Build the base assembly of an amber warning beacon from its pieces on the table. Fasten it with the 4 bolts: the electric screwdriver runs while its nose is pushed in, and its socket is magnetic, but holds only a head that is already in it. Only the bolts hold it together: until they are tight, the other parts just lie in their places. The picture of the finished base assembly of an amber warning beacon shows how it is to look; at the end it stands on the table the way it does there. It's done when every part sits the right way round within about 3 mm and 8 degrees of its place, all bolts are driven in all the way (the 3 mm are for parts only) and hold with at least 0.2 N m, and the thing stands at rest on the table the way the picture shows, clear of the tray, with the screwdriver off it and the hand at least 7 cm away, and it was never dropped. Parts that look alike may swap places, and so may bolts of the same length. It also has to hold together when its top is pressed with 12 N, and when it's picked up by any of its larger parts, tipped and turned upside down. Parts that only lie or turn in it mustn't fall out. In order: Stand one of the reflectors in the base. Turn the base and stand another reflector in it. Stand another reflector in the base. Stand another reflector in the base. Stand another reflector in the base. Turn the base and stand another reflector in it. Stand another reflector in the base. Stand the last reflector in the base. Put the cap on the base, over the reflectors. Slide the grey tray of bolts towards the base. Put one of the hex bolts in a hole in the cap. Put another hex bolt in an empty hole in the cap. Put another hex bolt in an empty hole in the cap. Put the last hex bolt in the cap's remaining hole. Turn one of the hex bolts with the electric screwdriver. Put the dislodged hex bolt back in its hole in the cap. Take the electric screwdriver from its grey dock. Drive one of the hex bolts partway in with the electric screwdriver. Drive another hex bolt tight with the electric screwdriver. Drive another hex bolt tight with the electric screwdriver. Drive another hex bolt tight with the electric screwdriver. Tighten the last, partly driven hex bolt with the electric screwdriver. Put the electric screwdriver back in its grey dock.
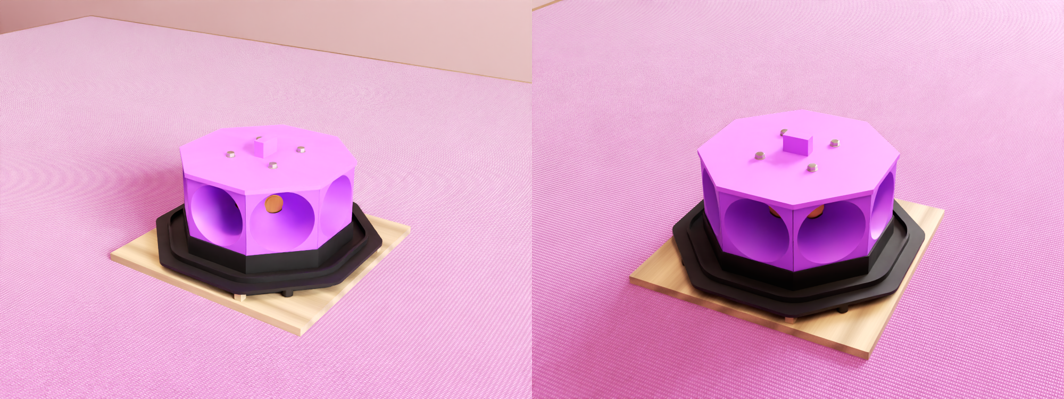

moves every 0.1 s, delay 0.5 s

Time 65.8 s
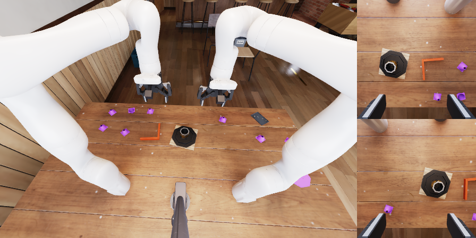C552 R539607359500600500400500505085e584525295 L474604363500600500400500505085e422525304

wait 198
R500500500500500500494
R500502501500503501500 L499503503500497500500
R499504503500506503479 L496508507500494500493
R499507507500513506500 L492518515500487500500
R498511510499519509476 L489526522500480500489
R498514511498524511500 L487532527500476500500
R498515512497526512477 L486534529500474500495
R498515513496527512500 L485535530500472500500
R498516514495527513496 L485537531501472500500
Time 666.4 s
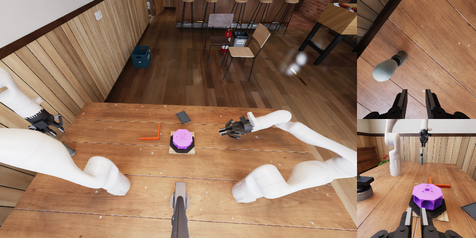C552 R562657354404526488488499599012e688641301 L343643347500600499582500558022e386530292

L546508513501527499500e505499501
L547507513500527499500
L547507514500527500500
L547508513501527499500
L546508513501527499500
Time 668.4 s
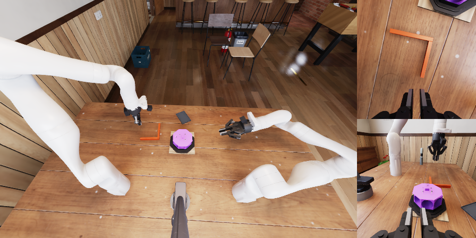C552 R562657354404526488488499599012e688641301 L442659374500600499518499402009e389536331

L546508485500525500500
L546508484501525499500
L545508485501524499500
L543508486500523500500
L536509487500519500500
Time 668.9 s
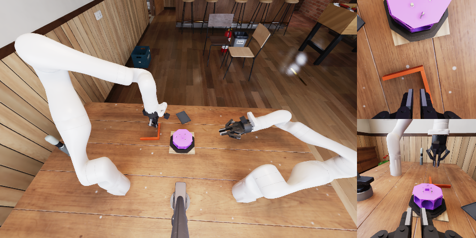C552 R562657354404526488488499599012e688641301 L467663371500600499471499404009e401543349

L525510492500513500500
L514510495500508500500
L506508499
L501504499
hold
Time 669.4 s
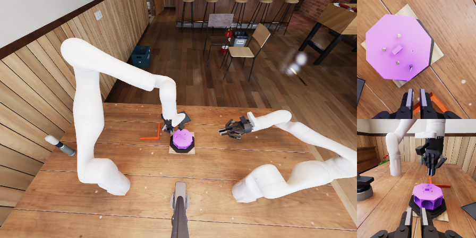C552 R562657354404526488488499599012e688641301 L488667364500600500435500424009e419551363

hold
hold
hold
hold
hold
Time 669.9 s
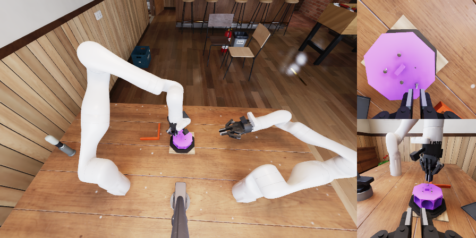C552 R563657354404526489488499599012e688641301 L496672361499600500426499433009e427555367

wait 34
L501501499
L502503498500501500500
L503505497
L503507496500502500500
L504508495500502500500e505506505
L503508495500502500500
L502507497
L501506499
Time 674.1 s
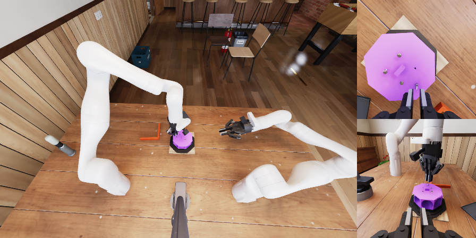C552 R562657354404526489488499599012e688641301 L496672361500600500425500433009e427555367

L500506500
L500504500
L500503500
L500501500
hold
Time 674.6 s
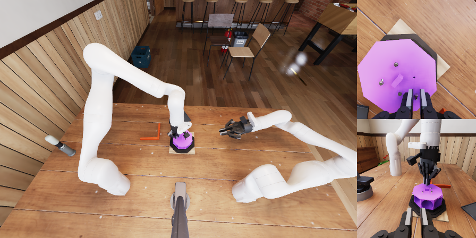C552 R562657354404526489488499599012e688641301 L498676359500600500423500436009e430558369

L500500500500500500490
hold
hold
hold
hold
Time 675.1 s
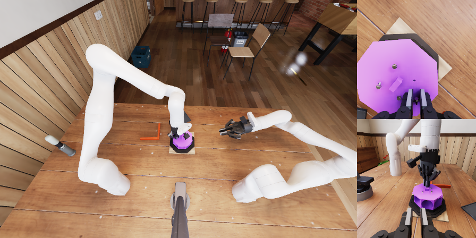C552 R562657354404526489488499599012e688641301 L498678359500600500423500436009e431559369

hold
hold
hold
hold
hold
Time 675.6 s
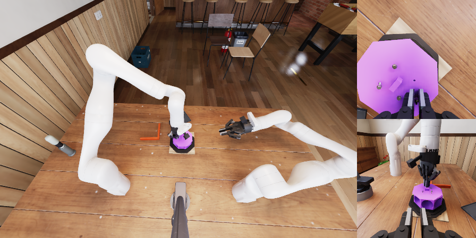C552 R562657354404526489488499599012e688641301 L498678359500600500423500436006e431559369

hold
hold
hold
hold
hold
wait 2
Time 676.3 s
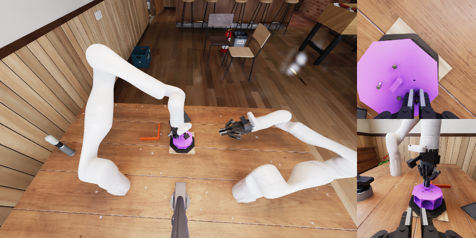C552 R562657354404526489488499599012e688641301 L498678359500600500423500436006e431559369

hold
hold
hold
hold
hold
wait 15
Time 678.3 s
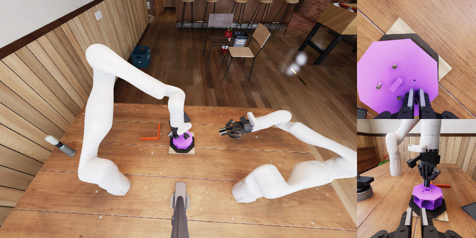C552 R562657354404526489488499599012e688641301 L498678359500600500423500436006e431559369

hold
hold
hold
hold
hold
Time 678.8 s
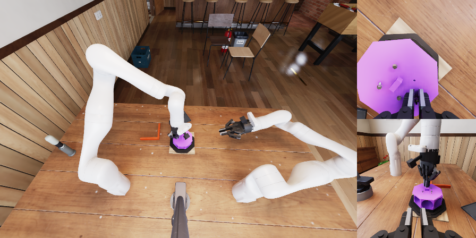C552 R562657354404526489488499599012e688641301 L498678359500600500423500436006e431559369

hold
hold
hold
hold
hold
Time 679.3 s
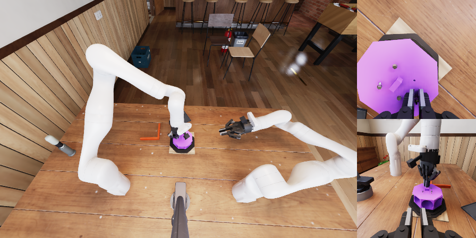C552 R562657354404526489488499599012e688641301 L498678359500600500423500436006e431559369

hold
hold
hold
hold
hold
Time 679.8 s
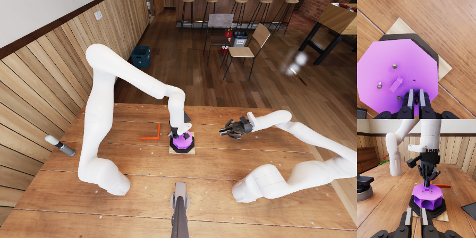C552 R562657354404526489488499599012e688641301 L498678359500600500423500436006e431559369

hold
hold
hold
hold
hold
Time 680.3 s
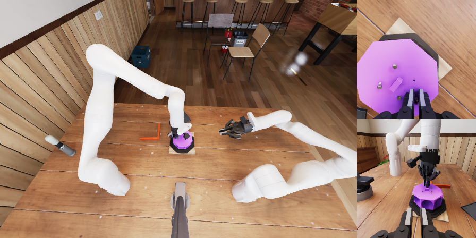C552 R562657354404526489488499599012e688641301 L498678359500600500423500436006e431559369

hold
hold
hold
hold
hold
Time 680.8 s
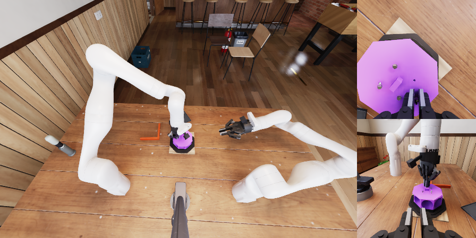C552 R562657354404526489488499599012e688641301 L498678359500600500423500436006e431559369

hold
hold
hold
hold
hold
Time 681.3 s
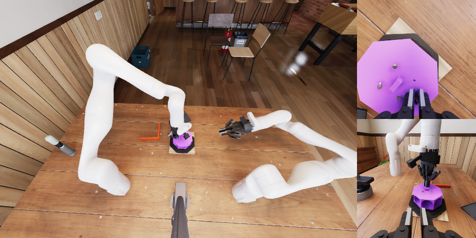C552 R562657354404526489488499599012e688641301 L498678359500600500423500436006e431559369

hold
hold
hold
hold
hold
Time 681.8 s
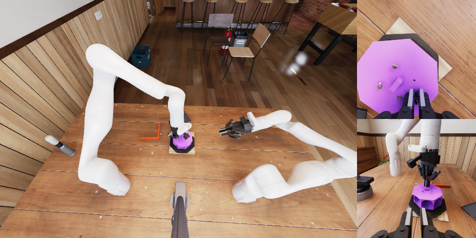C552 R562657354404526489488499599012e688641301 L498678359500600500423500436006e431559369

hold
hold
hold
hold
hold
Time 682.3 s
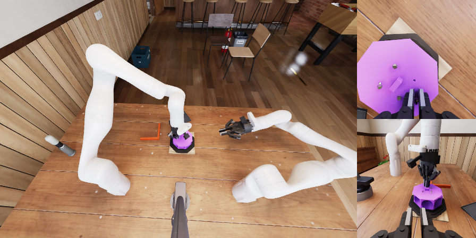C552 R562657354404526489488499599012e688641301 L498678359500600500423500436006e431559369

hold
hold
hold
hold
R498500500499500499500 L500499500
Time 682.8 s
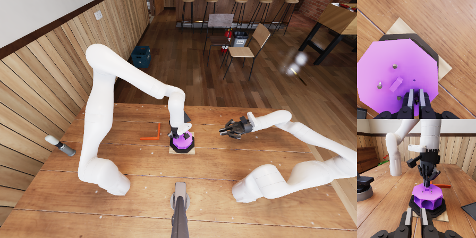C552 R562657354404526489488499599012e688641301 L498678359500600500423500436006e431559369

R495501500497501497500 L499496500
R489502500492503492505 L499491500
R482503501487506487500 L499485500500500499500
R477503502484508483504 L498483501499499497500
R475503502483509481500 L496484504497497493500
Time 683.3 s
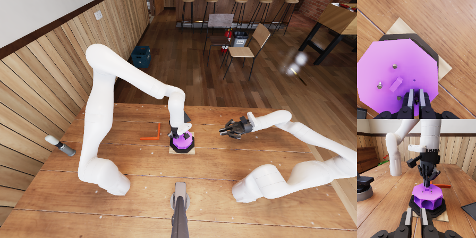C552 R562657354404526489488499599012e688641301 L498678359500600500423500436006e431559369

R475503502483510481500 L493488505494494489500
R475502502484512481500 L490492507491493484500e441502498
R475502503485514480500 L488495508489491480500
R475503502485515481500 L486497510487490478500
R475504502486516481505 L486497510486490478500
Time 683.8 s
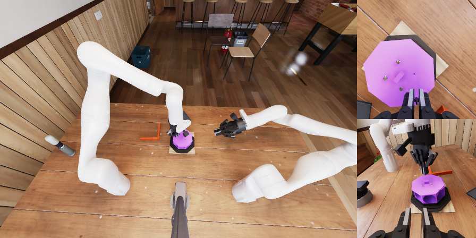C552 R554658355410543489498521598017e686621310 L497671359503600499424502435006e427556367

R476503502487516482500 L486497510485491478500
R476502502489516482500 L487497510485491479500
R478502503490516483500 L487497509485492480500
R478502502492516484505 L488497508486493482500
R480502503493516485505 L488498508486494483500
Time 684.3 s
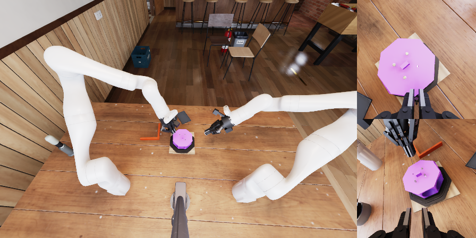C552 R541660356428568491531544584016e664576327 L491668363535593485437511423006e396560367

R481501501495515486505 L490498507487496485500
R483500503496514487497 L491498505489497487500
R484501501496513488500 L492498505490497489500
R485501502497513488500 L493499504492497491500
R484501501498512489500 L496499503494498494500
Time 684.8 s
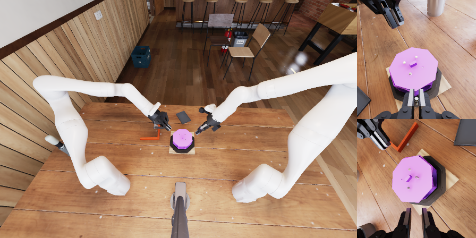C552 R528662357450586494567543561021e625545332 L484666368567568472453509412006e359591369

R484500502499513489500e453493491 L498499501496499497500
R485501501499513489500e452495490 L498499502497499498500
R485501501499513489500e453497490 L498500502498500498500
R485502501499514488500e454501492
R484502501500514488500e455503493
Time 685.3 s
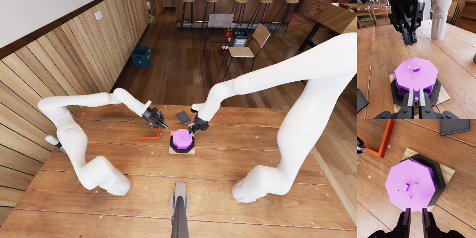C552 R520663358469595496587530538018e596535329 L480665371581547466460502408006e344618365

R485505501500513489500
R487509501501511490500
R491513501501507493500
R495515500500503497500
R500513500
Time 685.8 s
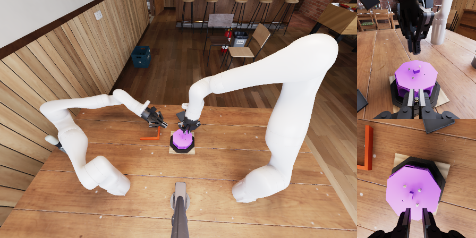C552 R511663359487599499598513514018e573534325 L479665371583543464460500408006e343624364

R500508499500500500500
R500504500
hold
hold
hold
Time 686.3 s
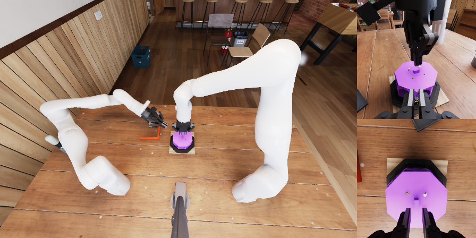C552 R507669360499600499600501500018e557538327 L479665371583543464460500408006e343624364

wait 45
R500501500
R500503500
R500505499501500500500
R500507500
R500509500
R501510501
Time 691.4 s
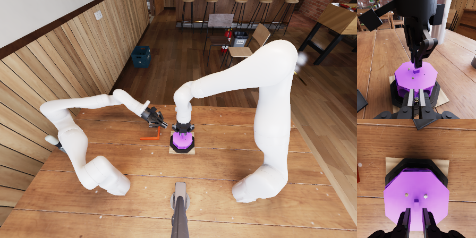C552 R507670360499600500600501500018e556538328 L479665371583543464460500408006e343624364

R500509500
R500508500
R500507499
R500504500
R500502500
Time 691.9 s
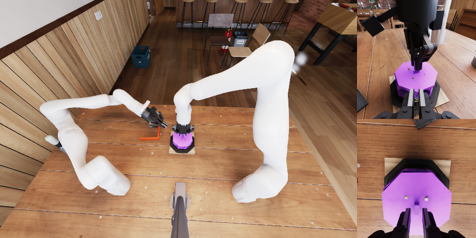C552 R507673360499600501600501500018e555539329 L479665371583543464460500408006e343624364

R500501500
hold
hold
R500500500501500500482
hold
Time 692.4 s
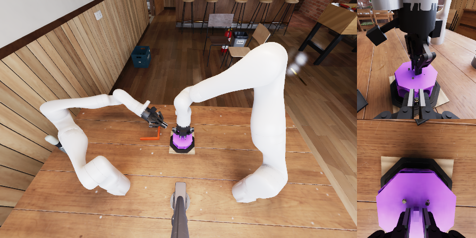C552 R507677359499600500600501500018e553541330 L479665371583543464460500408006e343624364

hold
hold
hold
hold
hold
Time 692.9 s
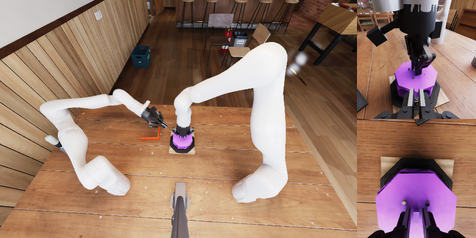C552 R507678359499600501600501500018e553541330 L479665371583543464460500408006e343624364

hold
hold
hold
hold
hold
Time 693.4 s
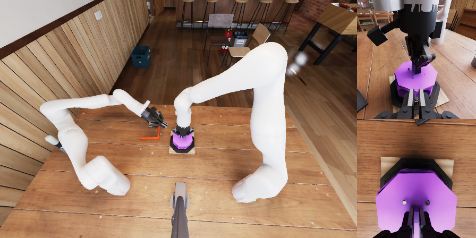C552 R507678359499600501600501500006e553540330 L479665371583543464460500408006e343624364

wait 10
R500498501
R500497501
R500495500
R500495500
R499495500
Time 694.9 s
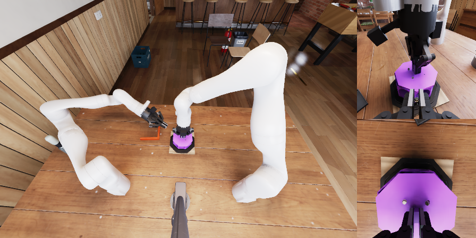C552 R507678359499600501600501500006e553540330 L479665371583543464460500408006e343624364

R500497500
R500498500
R500499501499501500500
R499500503499503500500
R499501503499503499500
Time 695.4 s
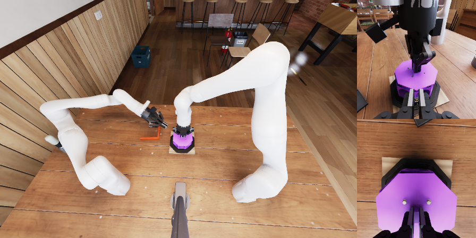C552 R507676359499600501600501500006e554540329 L479665371583543464460500408006e343624364

R500501502499502499500
R499500501500501500500
R500500501500501500500
hold
hold
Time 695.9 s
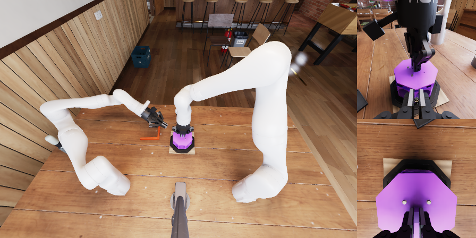C552 R506675360499600501600501498006e554540329 L479665371583543464460500408006e343624364

hold
hold
hold
hold
hold
hold
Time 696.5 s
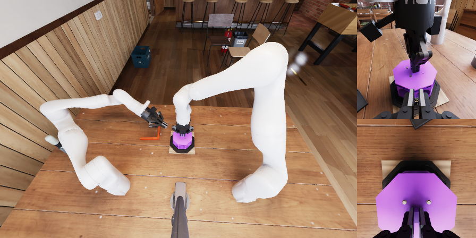C552 R506675361500600500600500495006e553540330 L479665371583543464460500408006e343624364

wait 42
R500501500
R500502500
R500502500
R500502500
R499502500
R500503500
R500502500
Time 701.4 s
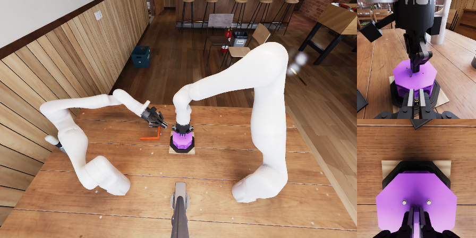C552 R506675361500600500600500495006e553540330 L479665371583543464460500408006e343624364

R500502500
R500502500
R500503500
R500503500
hold
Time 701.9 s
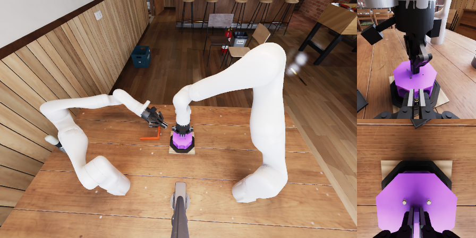C552 R506677361500600500600500496006e553541331 L479665371583543464460500408006e343624364

hold
hold
hold
hold
hold
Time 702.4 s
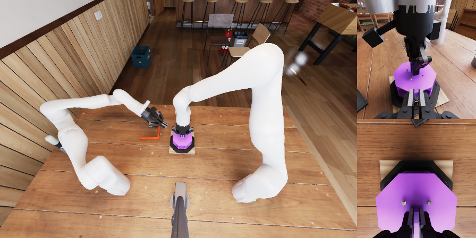C552 R506678361500600500600500496006e552542331 L479665371583543464460500408006e343624364

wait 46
R500501500500500500514
R500501500500500500512
hold
hold
hold
R500498500
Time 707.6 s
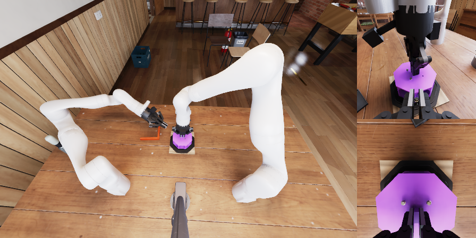C552 R506678361500600500600500495006e552542331 L479665371583543464460500408006e343624364

R500497500
R500493500
R500490500
R500484500500499501500
R502480500500498501503
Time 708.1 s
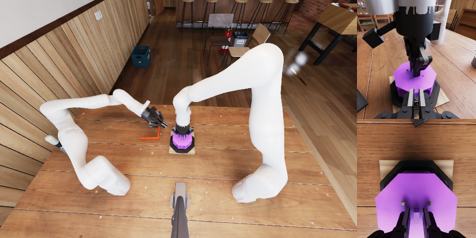C552 R506678361500600500600500495019e552542331 L479665371583543464460500408006e343624364

R505479502499494504500
R509484503498489507497
R513490504498485510500
R513496504498483511500e542498513
R514498505499482512500e548503520
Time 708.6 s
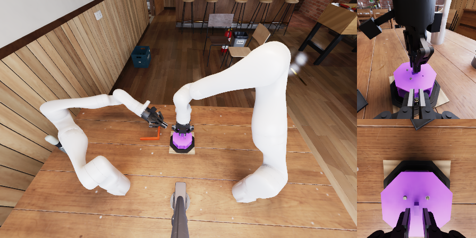C552 R506673361499600500600501496019e554540329 L479665371583543464460500408006e343624364

R513500504499482512500e552507523
R513499504500483513496e555511524
R514499504500483513500e558515524
R514499505501484513500
R513499504501484513500
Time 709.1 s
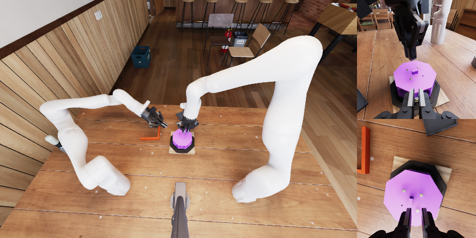C552 R512666362485599496597515520016e570536329 L479665371583543464461500408006e343624364

R513499505502484514500
R514499505503483514500
R515500504504483515500e559533515
R515499504505483516500
R516500505506483516500
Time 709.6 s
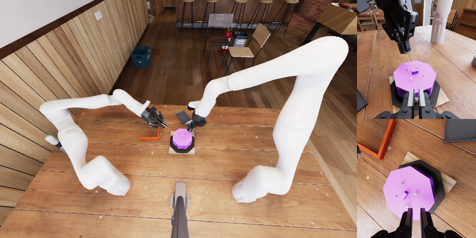C552 R519665364466593490580534549012e597541340 L479665371583543464460500408006e343624364

R516499505507483517500
R516499506508483518500
R517499506510483518500
R517499505511484519500
R518499505511485520500
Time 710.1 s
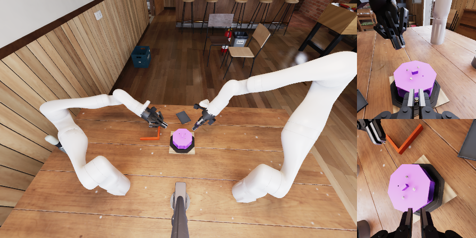C552 R526664367446583484550546573012e625555346 L479665371583543464461500408006e343624364

R518498505512485520500
R517498505513486519500
R517498506513487519500
R517499506513489519500e521572489
R516499505513490519500
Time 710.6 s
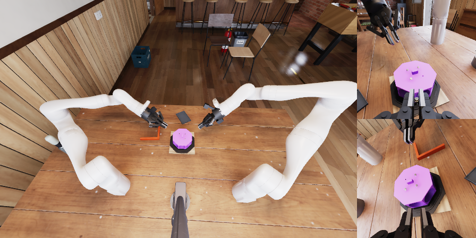C552 R535663370427565479510540591012e654583347 L479665371583543464461500408006e343624364

R513499503512492516500
R509499503508495511500
R504499502504497505500
R501500501501498502500
hold
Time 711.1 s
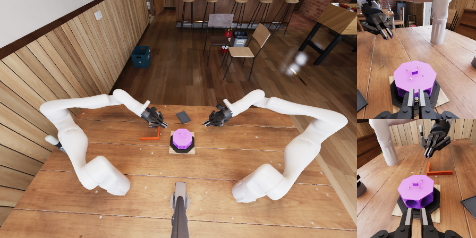C552 R545662373413543474478514597012e672620341 L479665371583543464460500408006e343624364

hold
hold
hold
hold
hold
